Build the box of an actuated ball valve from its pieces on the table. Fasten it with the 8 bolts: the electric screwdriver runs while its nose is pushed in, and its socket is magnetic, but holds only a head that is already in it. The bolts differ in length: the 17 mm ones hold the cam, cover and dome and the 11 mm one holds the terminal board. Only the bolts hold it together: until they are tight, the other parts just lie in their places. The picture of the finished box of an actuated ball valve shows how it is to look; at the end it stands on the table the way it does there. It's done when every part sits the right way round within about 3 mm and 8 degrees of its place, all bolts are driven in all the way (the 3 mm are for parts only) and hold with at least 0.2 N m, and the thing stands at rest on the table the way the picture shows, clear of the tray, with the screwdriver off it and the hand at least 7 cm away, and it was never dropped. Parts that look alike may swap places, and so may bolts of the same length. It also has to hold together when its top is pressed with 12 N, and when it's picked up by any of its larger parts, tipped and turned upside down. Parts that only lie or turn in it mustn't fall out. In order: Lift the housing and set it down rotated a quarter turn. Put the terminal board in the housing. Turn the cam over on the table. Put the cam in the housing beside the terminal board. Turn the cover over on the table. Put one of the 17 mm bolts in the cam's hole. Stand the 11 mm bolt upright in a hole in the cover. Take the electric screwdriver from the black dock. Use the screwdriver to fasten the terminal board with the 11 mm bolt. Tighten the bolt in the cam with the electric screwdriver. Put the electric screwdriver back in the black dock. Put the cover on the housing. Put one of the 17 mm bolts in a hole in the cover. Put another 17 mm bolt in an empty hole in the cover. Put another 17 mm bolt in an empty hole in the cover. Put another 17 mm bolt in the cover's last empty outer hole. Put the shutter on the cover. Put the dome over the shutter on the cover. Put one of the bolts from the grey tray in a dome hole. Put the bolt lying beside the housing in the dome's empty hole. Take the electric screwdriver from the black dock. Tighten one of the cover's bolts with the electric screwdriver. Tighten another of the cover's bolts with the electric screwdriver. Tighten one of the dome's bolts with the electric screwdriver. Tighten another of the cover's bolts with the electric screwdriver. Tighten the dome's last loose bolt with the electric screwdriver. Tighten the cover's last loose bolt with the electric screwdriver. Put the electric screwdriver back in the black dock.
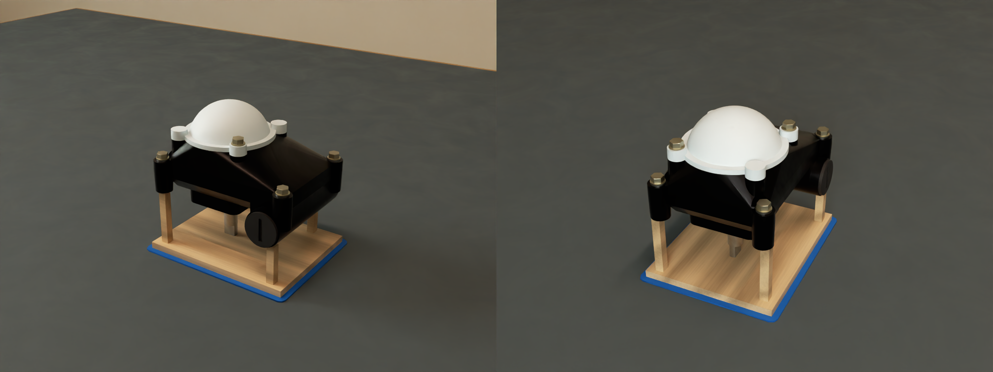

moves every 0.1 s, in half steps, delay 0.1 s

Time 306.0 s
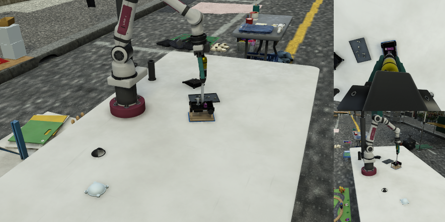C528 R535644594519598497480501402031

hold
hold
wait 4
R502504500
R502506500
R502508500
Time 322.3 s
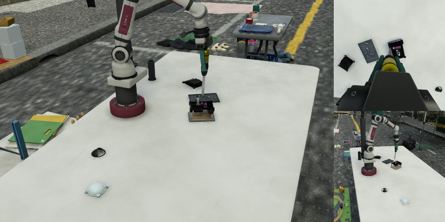C528 R538640606515599498468503405031

R510488612505528510500
R506490612503530510500
R496490611503530508500
R486490609501530508500
R478492608499530508500
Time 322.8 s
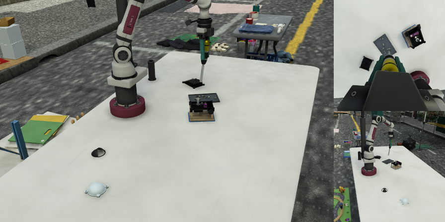C528 R539637635507600495445500417031

R473492606498530506500
R467490605496530504500
R459490603494530504500
R451488600494530504500
R444490594494530502500
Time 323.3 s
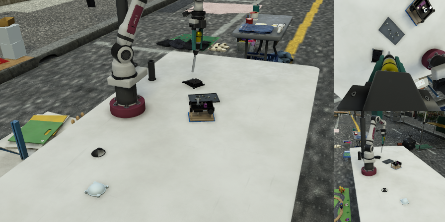C528 R530635662500599489425493435030

R440490590492530501500
R438492587492530501500
R434490585492530499500
R426490581492530499500
R419490578492530497500
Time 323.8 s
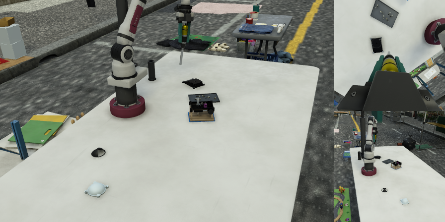C528 R514632685497598480410489458031

R415494574492530497500
R413496568492530495500
R408496565491530493500
R404492559491528493500
R403490549491528493500
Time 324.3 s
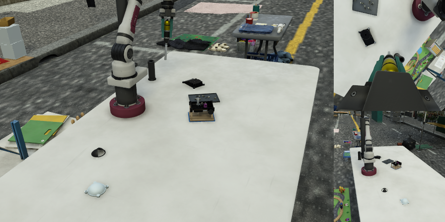C528 R491631703497596472401492485031

R412498536493526492500
R426510525496520494500
R447526512500514496500
R464544501502510496500
R480558495504504498500
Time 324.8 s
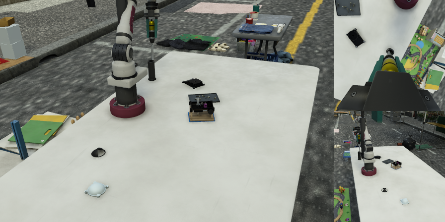C528 R472634711498595469400499503031

R490562495506502500500
R495564492508500499500
R497562492510500497500
R498558494510500497500
R498552494508500497500
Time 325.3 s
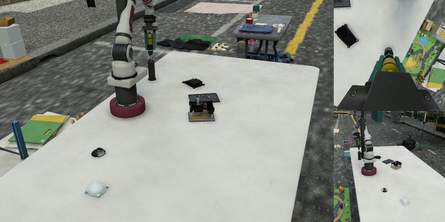C528 R470651709499597475400500504031

R500540494506500498500
R500530496506500500500
R500518498504500500500
R500512500
R500506500502500500500
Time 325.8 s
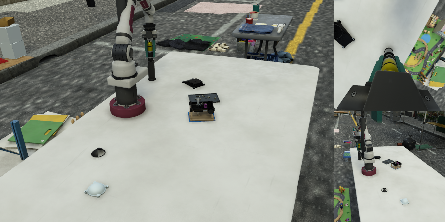C528 R470660708501598479400502504031

R500504502
hold
hold
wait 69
R500502504502500500521
hold
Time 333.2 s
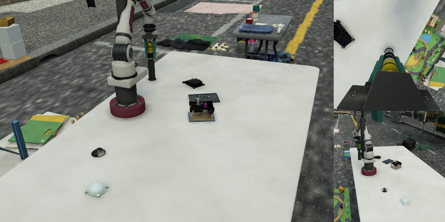C528 R470661707501598479400502504031

hold
hold
hold
R500492502
R500484506
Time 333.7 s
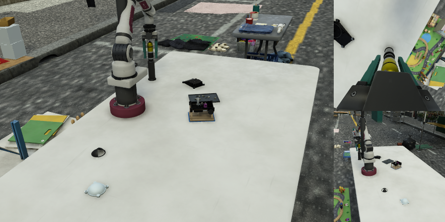C528 R470661708501598480400502504052

R503474512
R503464518
R504452524
R502444532
R505446540500498500500
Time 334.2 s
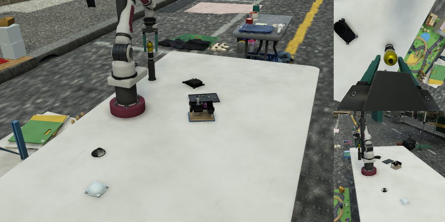C528 R471652712501598480400502504052

R509456545500496500526
R525476538500490502500
R544500527502486504500
R565524513504480504500
R580540498504476504500
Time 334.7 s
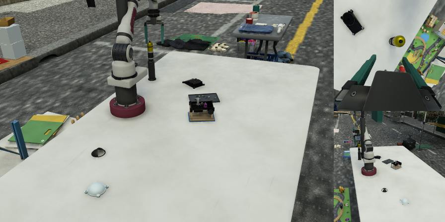C528 R478645721500598481400500496078

R589548486506472504500
R591552476506472504500
R586552468506474502500
R582552462506476502500
R579552456508476501500
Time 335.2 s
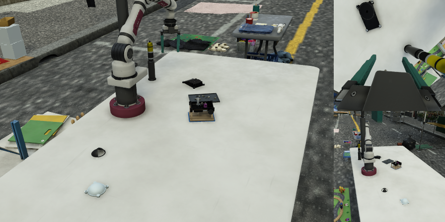C528 R498657717500599485403496475078

R577554452508476501500
R572556445508478499500
R568554441506478498500
R562554435506478498500
R553554432506478498500
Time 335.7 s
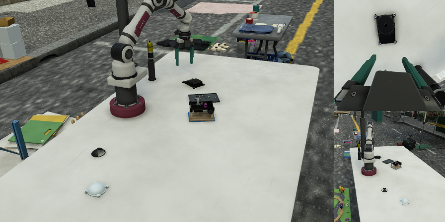C528 R519672702501600492412497453078

R546550435506480498500
R538542443506484496500
R527530456504488496500
R514518471502492498500
R505510486
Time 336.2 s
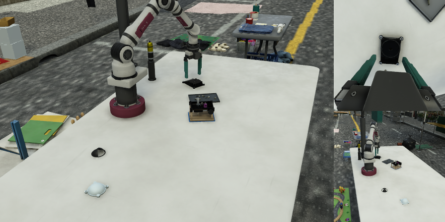C528 R529683687504600498420502441078

hold
hold
hold
hold
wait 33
R502510498
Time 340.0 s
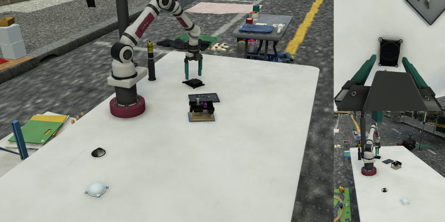C528 R529684686504600498420502440078

R502520496500498500500
R502526496
R502528498
R502526500
R502520500
